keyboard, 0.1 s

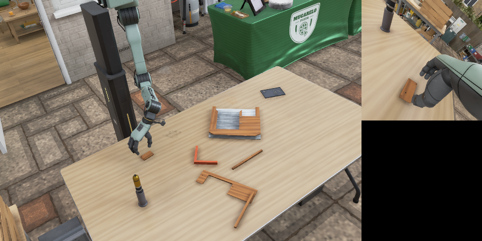R -347 1273 1346, -3 100 -2, -78 -3 -62, 65, tips 19 14 149, 28 98 150, 5 98 149, -16 99 146. Base. Camera 1331, -6 63 78, 100 10 0

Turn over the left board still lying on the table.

> d1 f8 s3 z14 thumb 0 -1 0 index 0 1 0 middle 0 1 0 ring 0 1 0
